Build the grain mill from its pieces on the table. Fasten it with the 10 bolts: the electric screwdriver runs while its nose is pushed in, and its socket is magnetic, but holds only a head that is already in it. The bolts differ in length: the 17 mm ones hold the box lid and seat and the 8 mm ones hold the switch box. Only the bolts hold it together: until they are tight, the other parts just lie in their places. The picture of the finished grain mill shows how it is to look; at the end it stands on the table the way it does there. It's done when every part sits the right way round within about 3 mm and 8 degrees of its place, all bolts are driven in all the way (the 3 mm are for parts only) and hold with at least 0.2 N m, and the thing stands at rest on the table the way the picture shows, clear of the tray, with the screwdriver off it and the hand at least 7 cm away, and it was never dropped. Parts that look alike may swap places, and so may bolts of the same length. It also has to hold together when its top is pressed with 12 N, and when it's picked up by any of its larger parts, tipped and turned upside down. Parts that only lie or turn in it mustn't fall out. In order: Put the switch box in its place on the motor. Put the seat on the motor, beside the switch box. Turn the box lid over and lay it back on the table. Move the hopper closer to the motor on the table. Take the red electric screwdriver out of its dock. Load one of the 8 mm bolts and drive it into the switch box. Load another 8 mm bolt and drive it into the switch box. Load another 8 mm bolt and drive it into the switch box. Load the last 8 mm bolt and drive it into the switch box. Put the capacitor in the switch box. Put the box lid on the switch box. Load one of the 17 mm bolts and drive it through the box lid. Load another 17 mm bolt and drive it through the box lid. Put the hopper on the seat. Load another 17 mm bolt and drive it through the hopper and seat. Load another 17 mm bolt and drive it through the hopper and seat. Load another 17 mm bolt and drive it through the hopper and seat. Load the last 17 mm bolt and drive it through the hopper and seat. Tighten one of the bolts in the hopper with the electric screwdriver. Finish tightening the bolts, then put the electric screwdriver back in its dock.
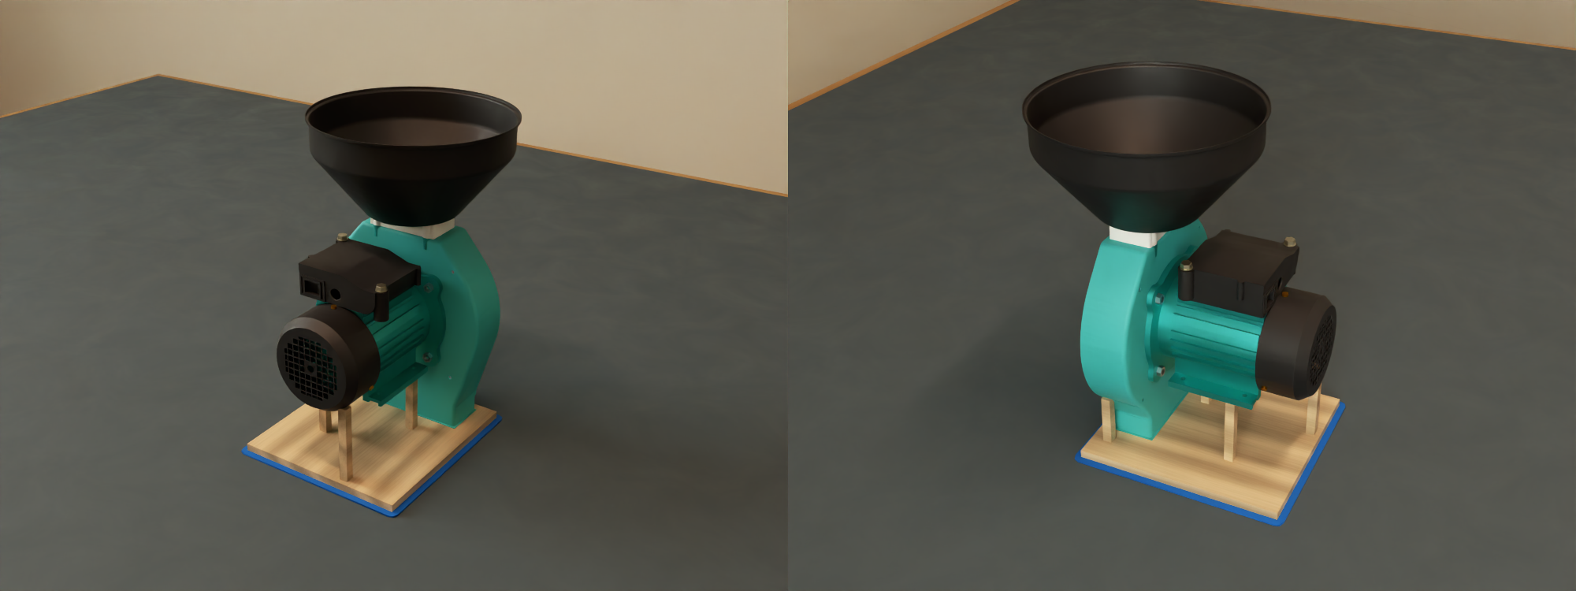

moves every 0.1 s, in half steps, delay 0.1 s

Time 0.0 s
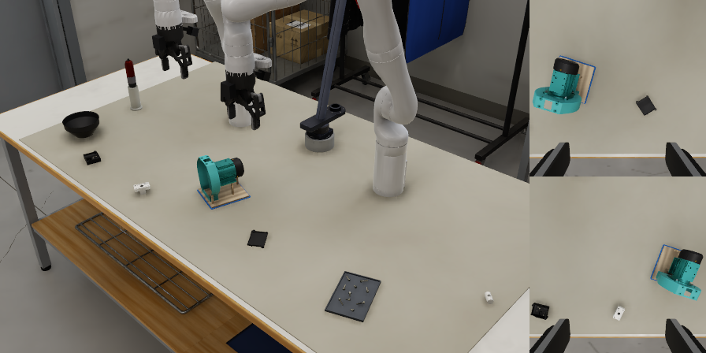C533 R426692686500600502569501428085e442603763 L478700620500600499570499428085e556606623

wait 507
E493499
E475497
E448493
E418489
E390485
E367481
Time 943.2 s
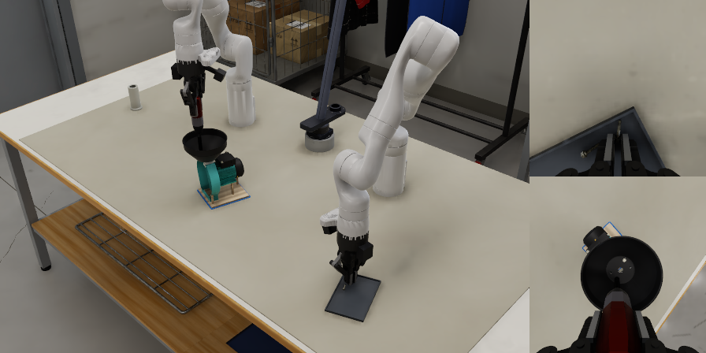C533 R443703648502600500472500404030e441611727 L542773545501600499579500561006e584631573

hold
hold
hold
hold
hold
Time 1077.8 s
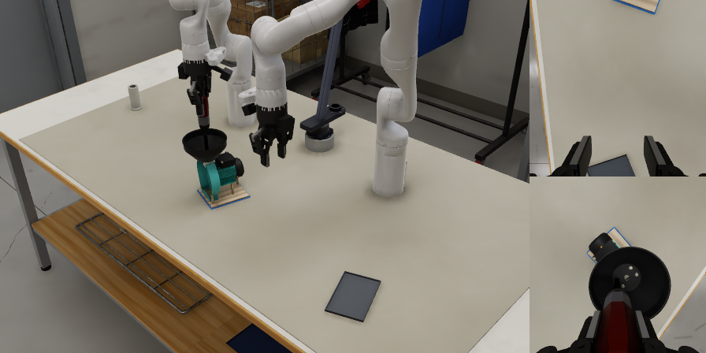C533 R448704650503600500472501404030e445610728 L496710589501600499572500570051e571608607

R500498500
R499492499
R499486496
R498478490
R500476483
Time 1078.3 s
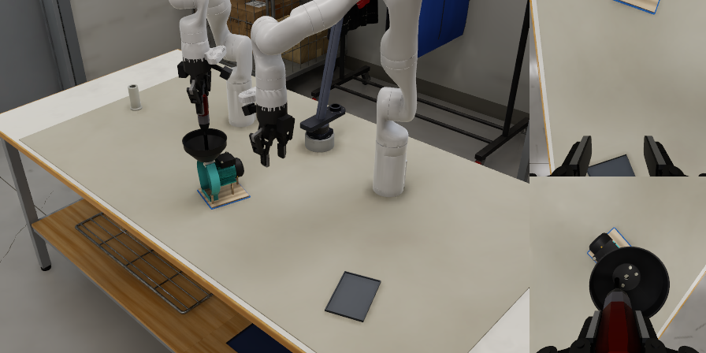C533 R448702649503600500472501404030e445610728 L496710589501600499572500570051e571608607

R503486477
R501492470
R501496467
R501502470
R501510476
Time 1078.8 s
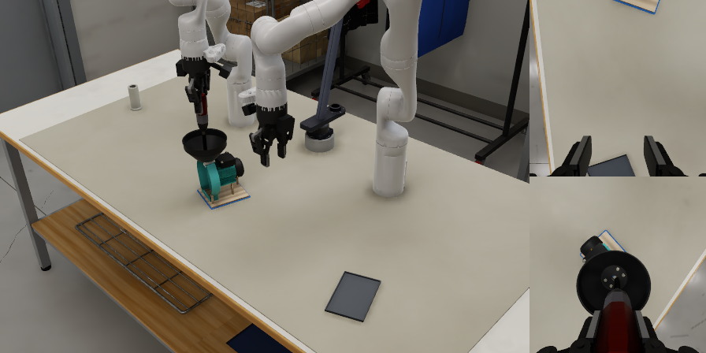C533 R448699642502600500472500404030e445612723 L496710589501600499572500570051e571608607

R501512484
R500512492
R500512497
R499512499
R500510500
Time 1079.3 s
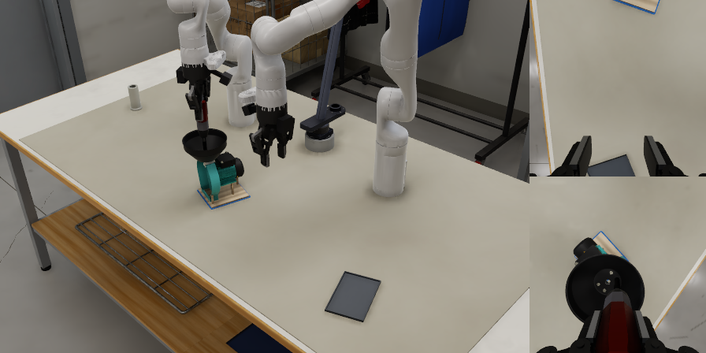C533 R448702640502600500472500404030e444614719 L496710589501600499572500570051e571608607

R500512500
R500512500
R500512500
R500512500
hold
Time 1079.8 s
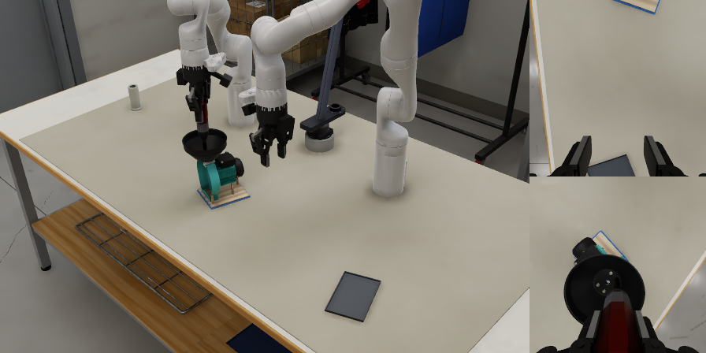C533 R448703639502600500472500404030e444614719 L496710589501600499572500570051e571608607

hold
R500510500
hold
hold
hold
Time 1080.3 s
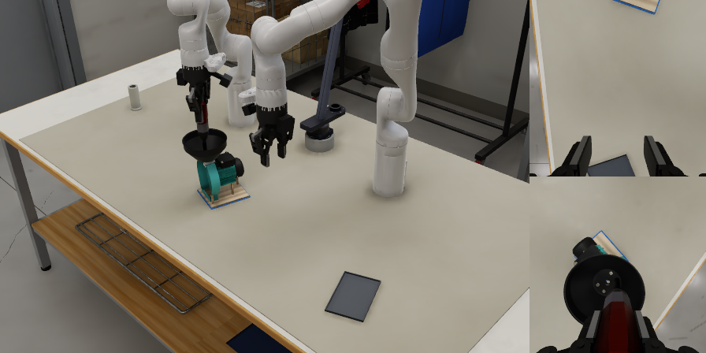C533 R448704639502600500473500404030e444614718 L496710589501600499572500570051e571608607

hold
hold
hold
hold
hold
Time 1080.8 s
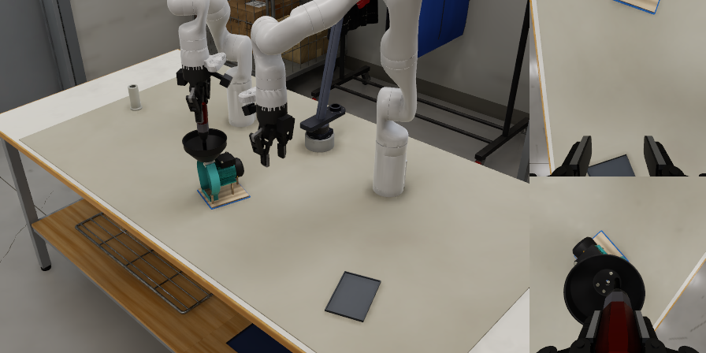C533 R448704639502600500473500404030e444614718 L496710589501600499572500570051e571608607

hold
R500510500
hold
hold
hold
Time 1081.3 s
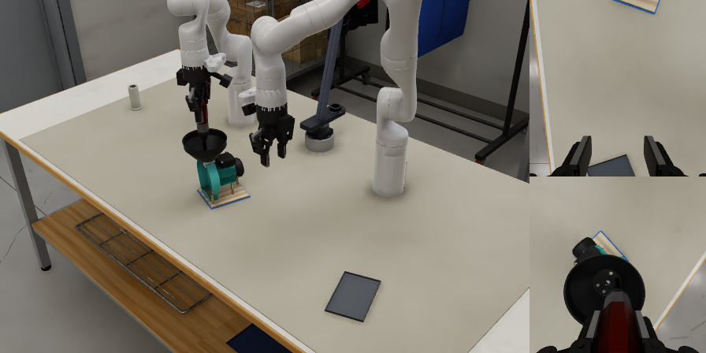C533 R448704639502600500472500404030e444614718 L496710589501600499572500570051e571608607

hold
hold
hold
hold
hold
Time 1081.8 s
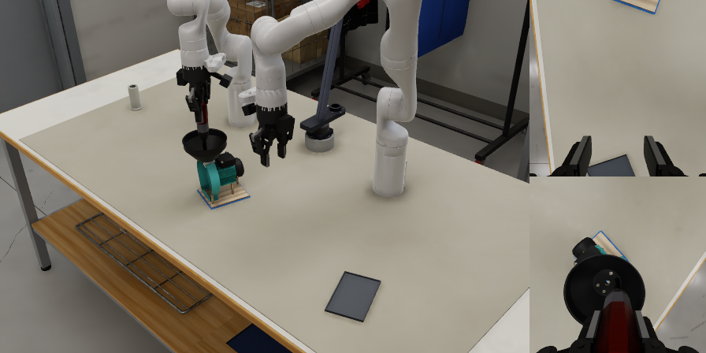C533 R448704639502600500472500404030e444614718 L496710589501600499572500570051e571608607

hold
hold
hold
hold
hold
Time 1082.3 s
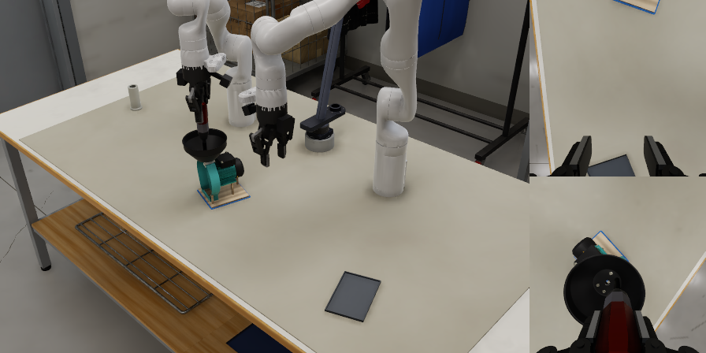C533 R448704639502600500472500404030e444614718 L496710589501600499572500570051e571608607

hold
hold
hold
hold
hold
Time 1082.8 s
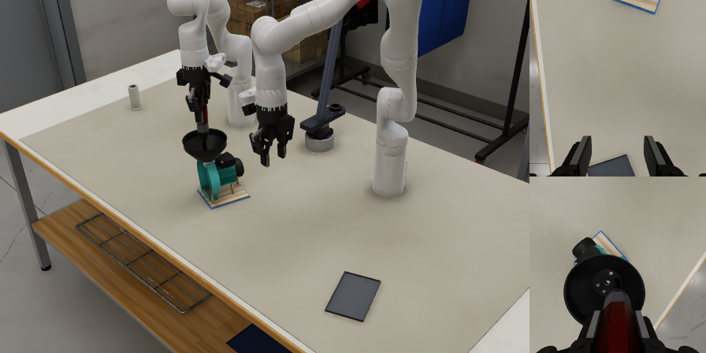C533 R448704639502600500472500404030e444614718 L496710589501600499572500570051e571608607

hold
R500508500
R500504500
R500498500
R500492503
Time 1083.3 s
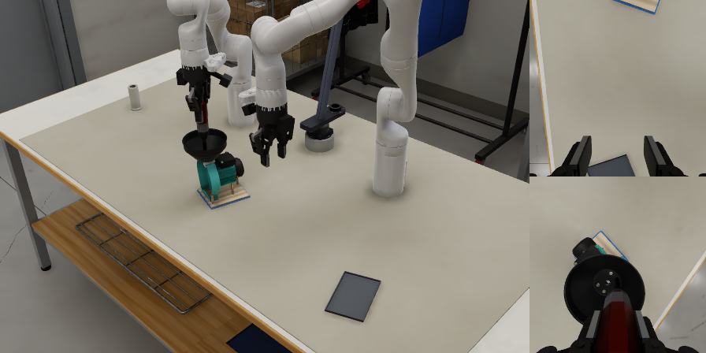C533 R448703639502600500472501404030e444614718 L496710589501600499572500570051e571608607

R499486504
R496478510
R493474516
R489484520
R486494526
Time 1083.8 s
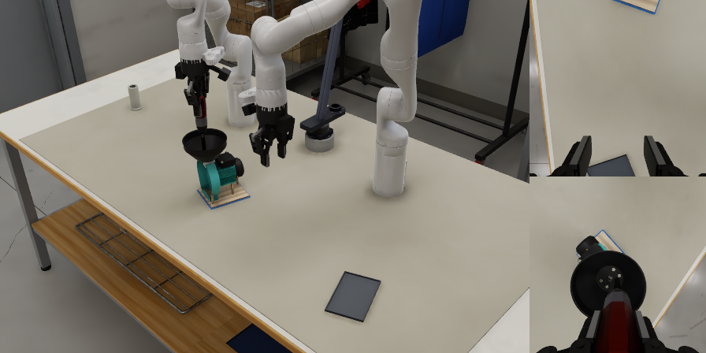C533 R447699642502600499472500404030e444613721 L496710589501600499572500570051e571608607

R488500527
R489504523
R492508517
R495512511
R497512506
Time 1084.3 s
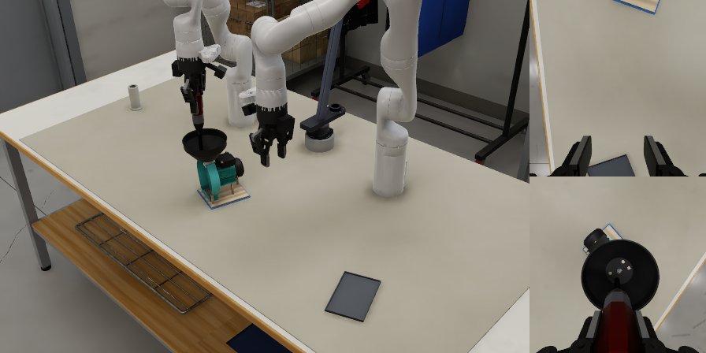C533 R444701647503600500472500404030e444611726 L496710589501600499572500570051e571608607

R499512501
R499510501
R500510500
R500512500
R500512500
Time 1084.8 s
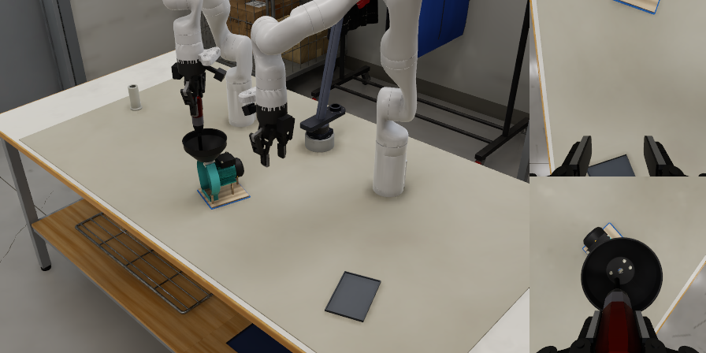C533 R444703648502600499472500404030e444610727 L496710589501600499572500570051e571608607

R500512500
R500512500
hold
hold
hold
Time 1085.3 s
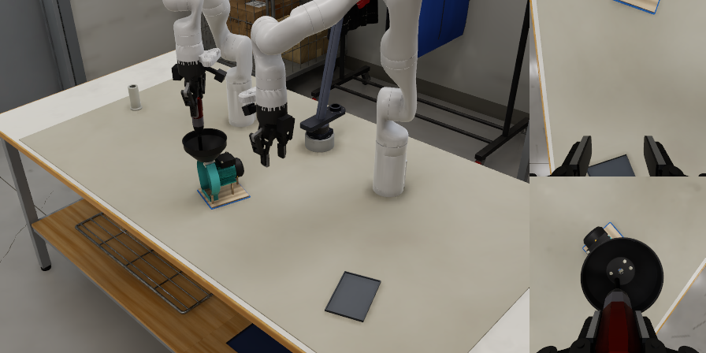C533 R444704648502600500473500404030e443611727 L496710589501600499572500570051e571608607

hold
hold
hold
hold
R500510500
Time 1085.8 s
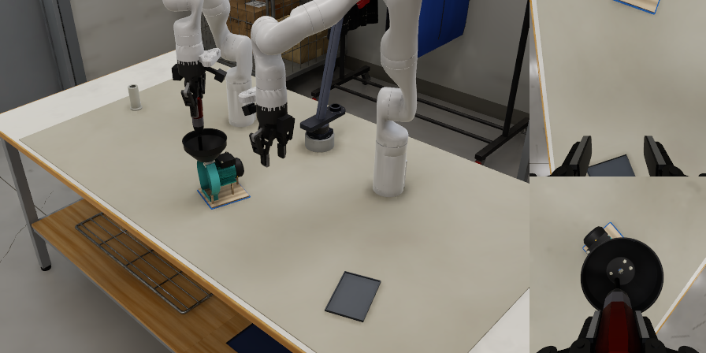C533 R444704648502600500473500404030e443611727 L496710589501600499572500570051e571608607

hold
hold
hold
hold
hold
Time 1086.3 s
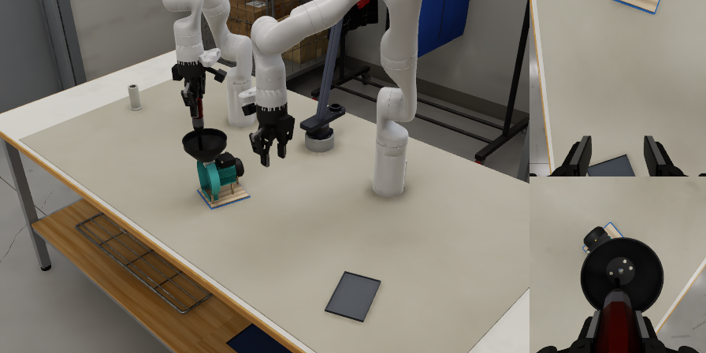C533 R444704648502600500473500404030e443611727 L496710589501600499572500570051e571608607

hold
hold
hold
hold
hold
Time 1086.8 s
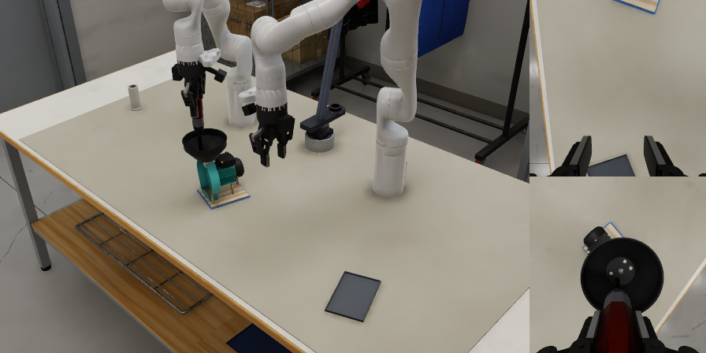C533 R444704648502600500473500404030e443611727 L496710589501600499572500570051e571608607

hold
hold
hold
hold
hold
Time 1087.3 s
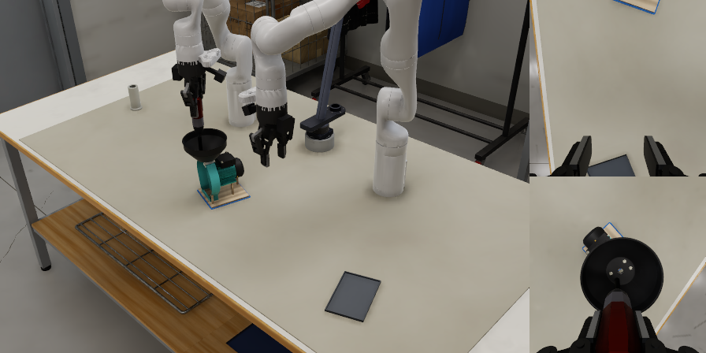C533 R444704648502600500472500404030e443611727 L496710589501600499572500570051e571608607

hold
hold
hold
hold
hold
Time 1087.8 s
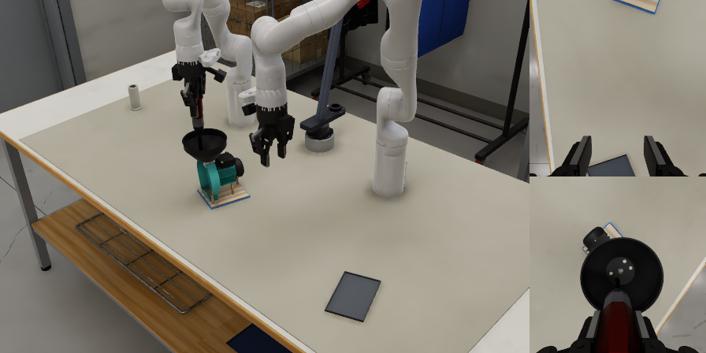C533 R444704648502600500472500404030e443611727 L496710589501600499572500570051e571608607

hold
hold
hold
hold
hold
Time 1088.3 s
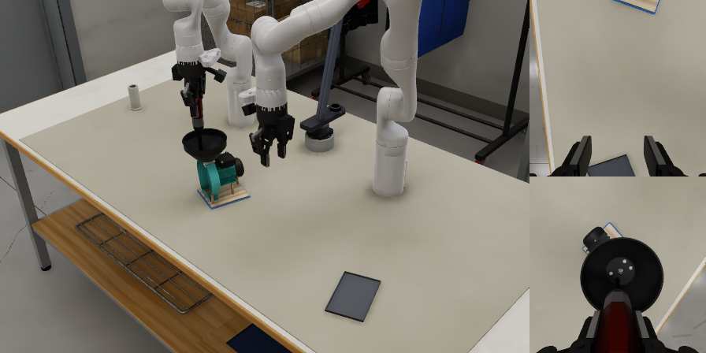C533 R444704648502600500472500404030e443611727 L496710589501600499572500570051e571608607

hold
hold
hold
hold
hold
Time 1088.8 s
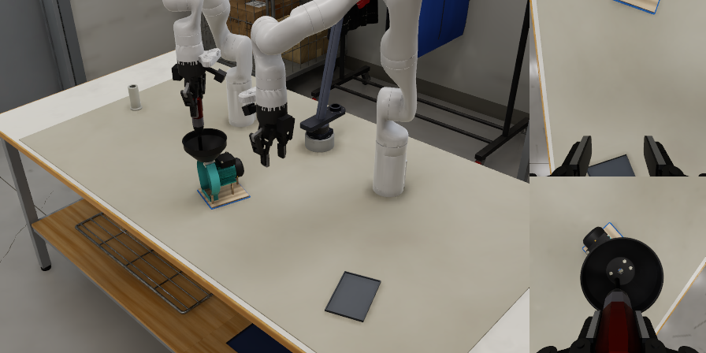C533 R444704648502600500472500404030e443611727 L496710589501600499572500570051e571608607

hold
hold
hold
hold
hold
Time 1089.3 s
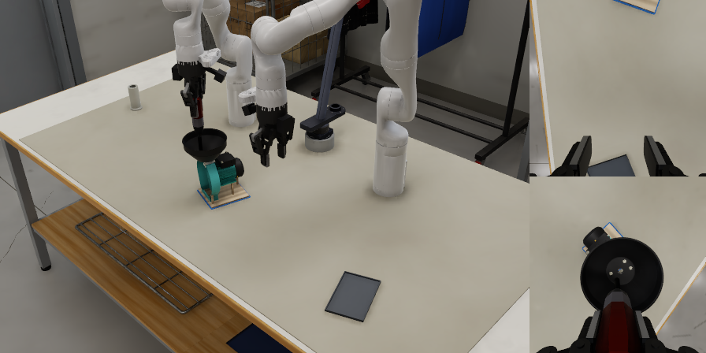C533 R444704648502600500472500404030e443611727 L496710589501600499572500570051e571608607

hold
hold
hold
hold
hold
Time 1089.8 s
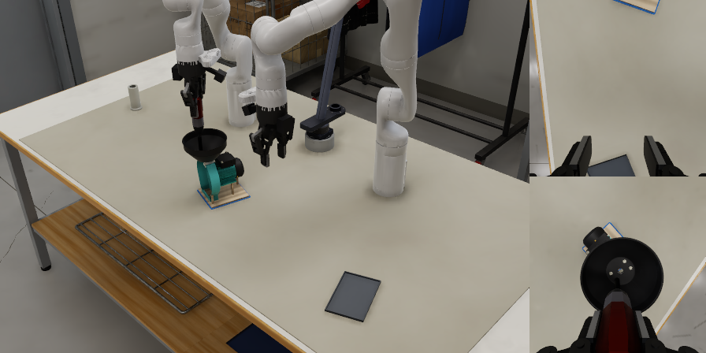C533 R444704648502600500472500404030e443611727 L496710589501600499572500570051e571608607

hold
hold
hold
hold
hold
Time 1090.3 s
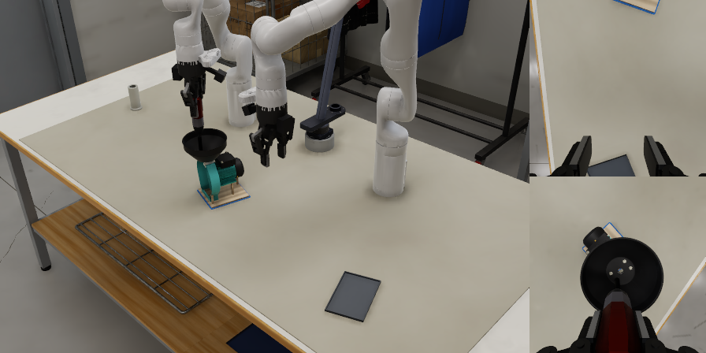C533 R444704648502600500472500404030e443611727 L496710589501600499572500570051e571608607

hold
hold
hold
hold
hold
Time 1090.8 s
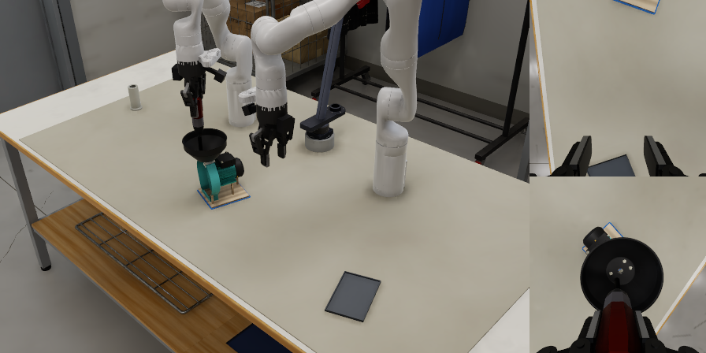C533 R444704648502600500472500404030e443611727 L496710589501600499572500570051e571608607

hold
hold
R500508500
R500506500
R500502500
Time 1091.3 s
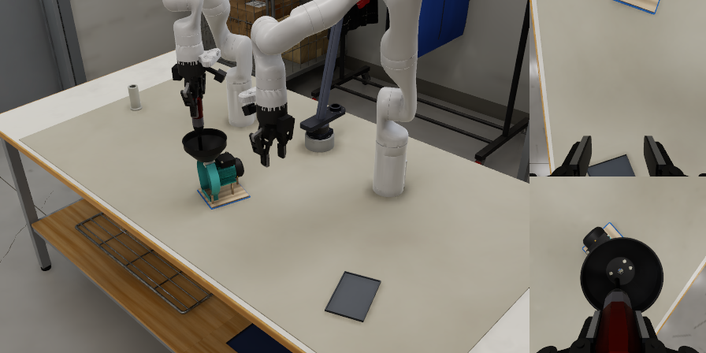C533 R444704648502600500472500404030e443611727 L496710589501600499572500570051e571608607

R500496500
R501490499
R504484496
R510478493
R517480488
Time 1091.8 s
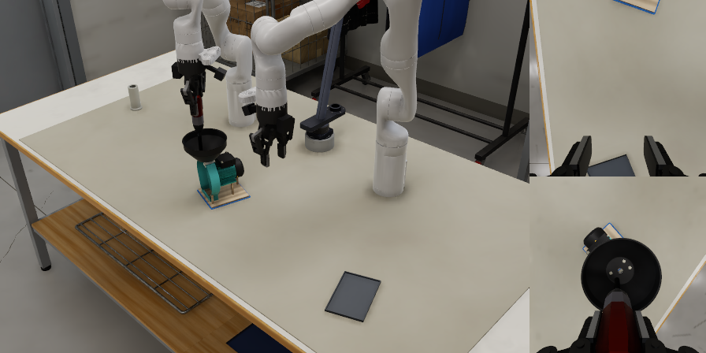C533 R444701647502600499472500404030e444611726 L496710589501600499572500570051e571608607

R521488484
R524492481
R525500483
R522506483
R518510487
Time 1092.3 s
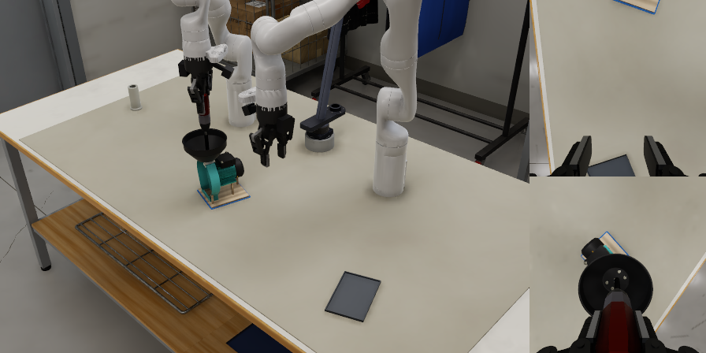C533 R450700643502600500472500404030e445612723 L496710589501600499572500570051e571608607

R511510491
R506512494
R503514497
R500510500
R501510501
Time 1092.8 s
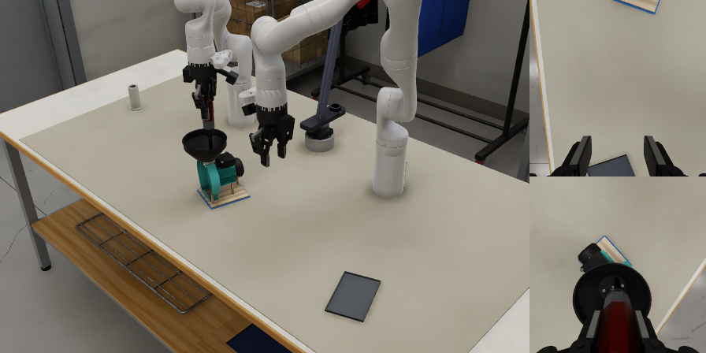C533 R452702641502600499472500404030e446613720 L496710589501600499572500570051e571608607

R501514501
R500514500
R500514500
hold
hold
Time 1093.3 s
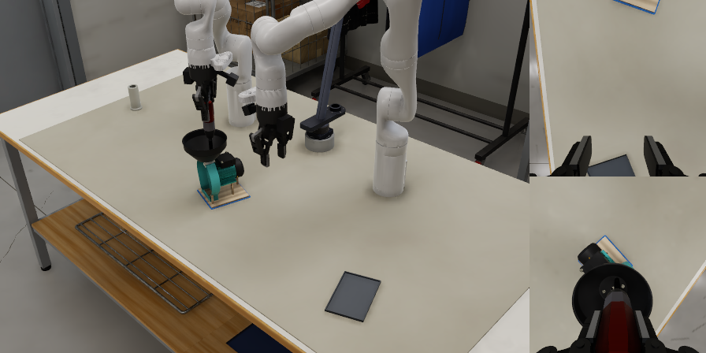C533 R452704642502600500473500404030e446613720 L496710589501600499572500570051e571608607

R500510500
hold
hold
hold
hold
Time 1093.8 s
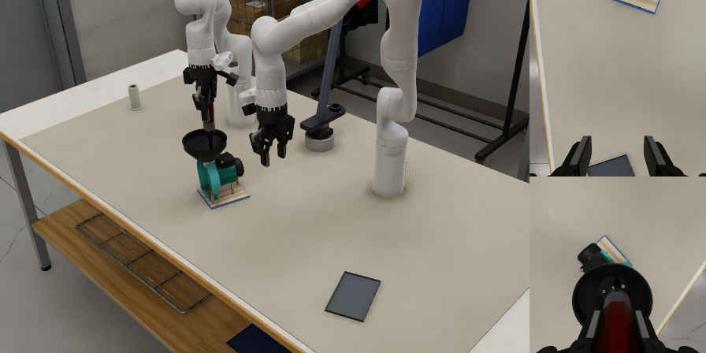C533 R452704642502600500472500404030e446613720 L496710589501600499572500570051e571608607

hold
hold
hold
hold
hold
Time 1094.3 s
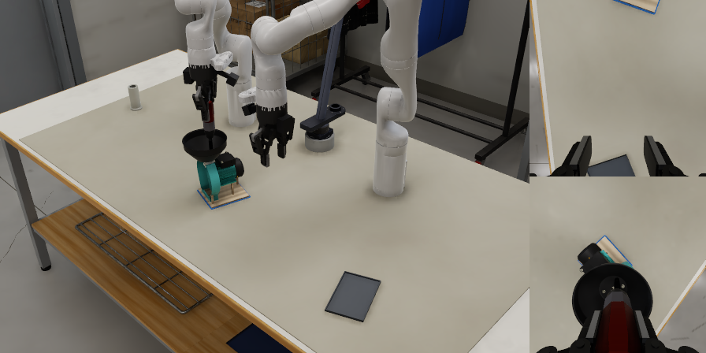C533 R452704642502600500472500404030e446613720 L496710589501600499572500570051e571608607

hold
hold
hold
hold
hold
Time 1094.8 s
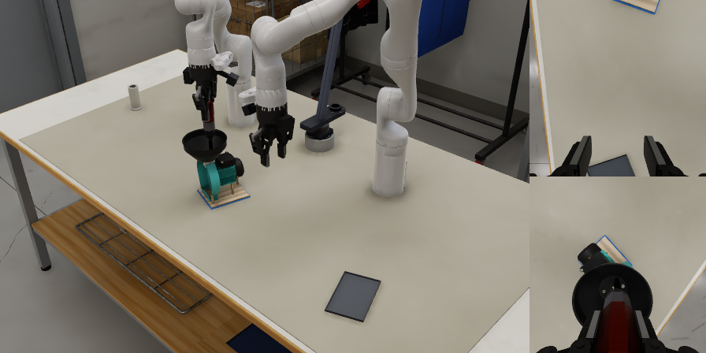C533 R452704642502600500472500404030e446613720 L496710589501600499572500570051e571608607

hold
hold
hold
hold
R500508500
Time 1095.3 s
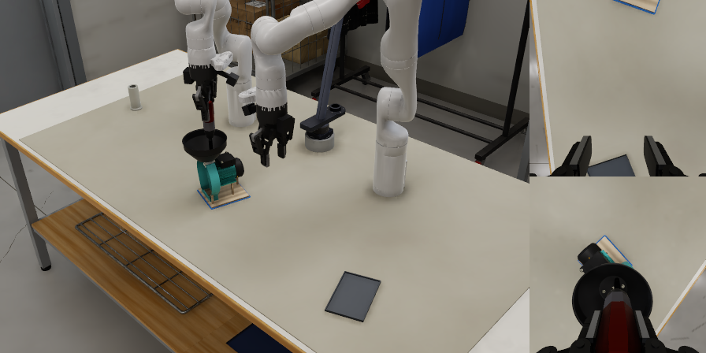C533 R452704642502600500472500404030e446613720 L496710589501600499572500570051e571608607

R500506500
R500502500
R500496500
R499490501
R497484506
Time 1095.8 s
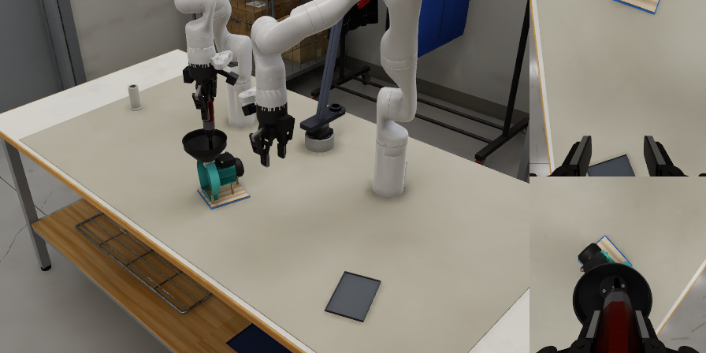C533 R452703642502600500472500404030e446613720 L496710589501600499572500570051e571608607

R495478511
R490476519
R488488524
R485494527
R486504526
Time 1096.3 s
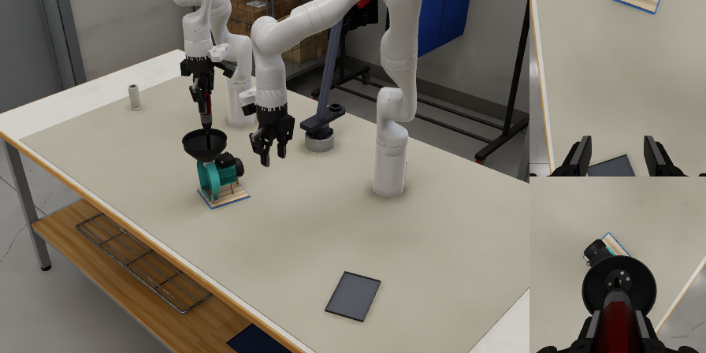C533 R450699646503600499472500404030e446611724 L496710589501600499572500570051e571608607

R489506523
R495510514
R497512506
R499514504
R499512501
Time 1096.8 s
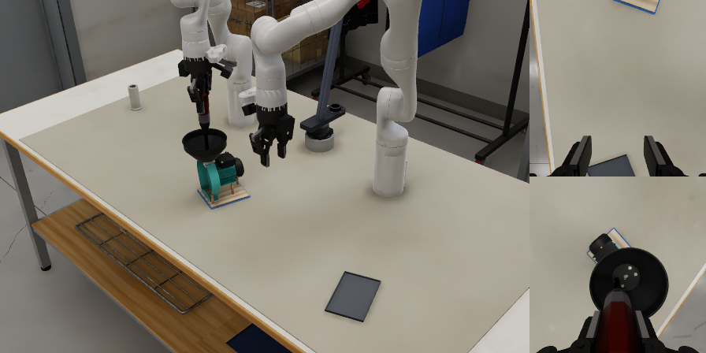C533 R448702650502600499472500404030e445609729 L496710589501600499572500570051e571608607

R499510501
R500514500
R500514500
R500514500
hold
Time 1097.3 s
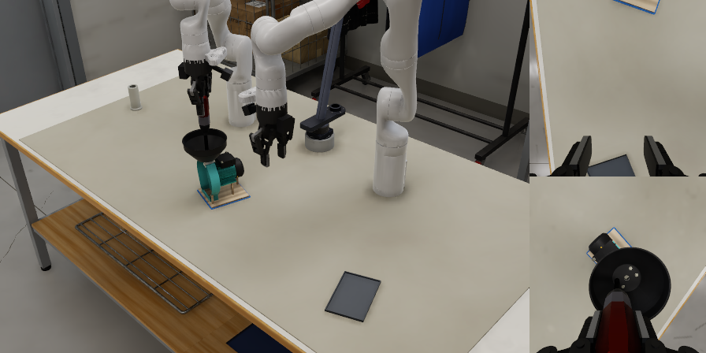C533 R448704650503600500472500404030e445609728 L496710589501600499572500570051e571608607

hold
hold
hold
hold
hold
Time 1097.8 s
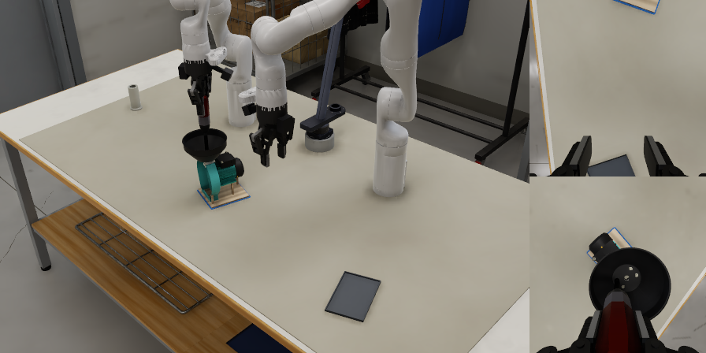C533 R448704650503600500473500404030e445609728 L496710589501600499572500570051e571608607

hold
hold
hold
hold
hold
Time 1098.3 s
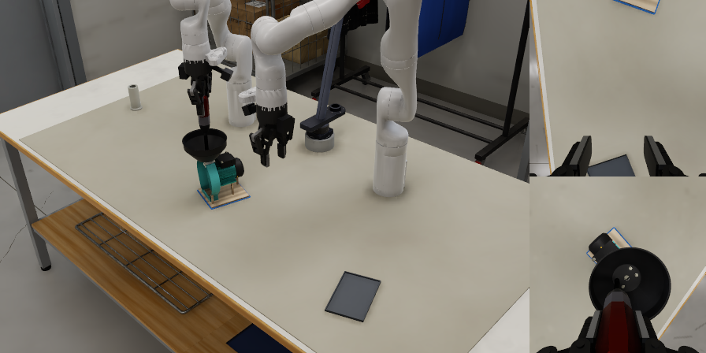C533 R448704650503600500472500404030e445609728 L496710589501600499572500570051e571608607

hold
hold
hold
hold
hold
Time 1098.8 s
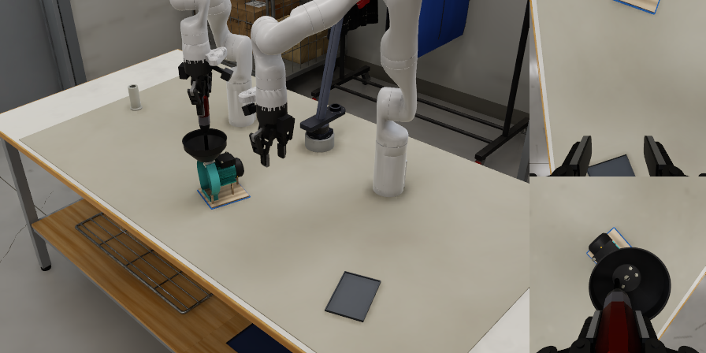C533 R448704650503600500472500404030e445609728 L496710589501600499572500570051e571608607

hold
R500506500
R500502500
R500496500
R499490499
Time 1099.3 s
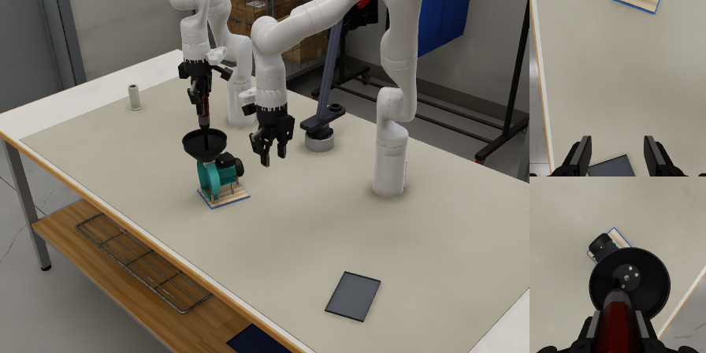C533 R448703650503600500472500404030e445609728 L496710589501600499572500570051e571608607

R499484496
R498478487
R500480480
R501490476
R501494470
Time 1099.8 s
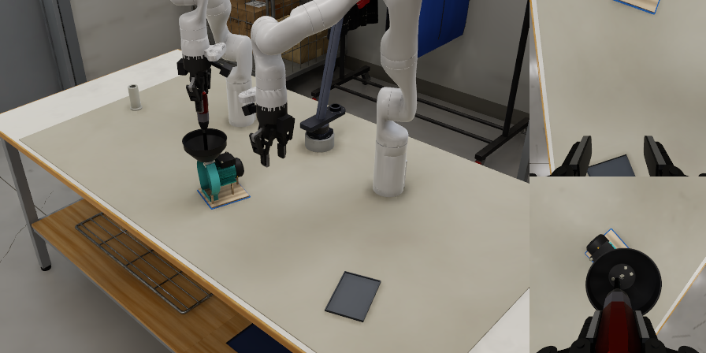C533 R448700647503600499472500404030e445610727 L496710589501600499572500570051e571608607

R501498467
R501504470
R501510479
R500512486
R498512493
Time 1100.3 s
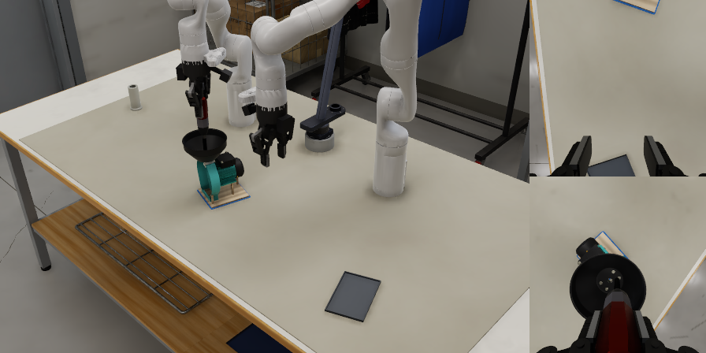C533 R448701640502600500472501404030e444614720 L496710589501600499572500570051e571608607

R500512497
R500510500
R500510500
R500512500
R500514500
